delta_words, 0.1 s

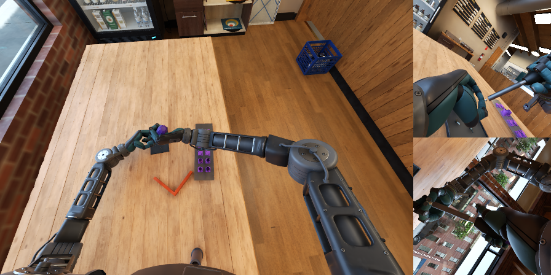R -222 489 281, -74 -18 65, -63 -17 -76, 0, tips 65 95 79, 21 34 78, 5 29 68, -11 34 70. L -246 634 276, 97 25 -1, -5 17 -98, 0, tips 18 -39 106, 19 -52 108, 6 -45 63, -10 -43 56. Base. Head 7 66. Camera 702, 0 91 41, 100 0 0

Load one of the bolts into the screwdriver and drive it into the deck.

R away 1 tipaway 0t499500501i501500495m500502495r500501495 L right 0t500495498i502505497m500500500r500500500 B500500500
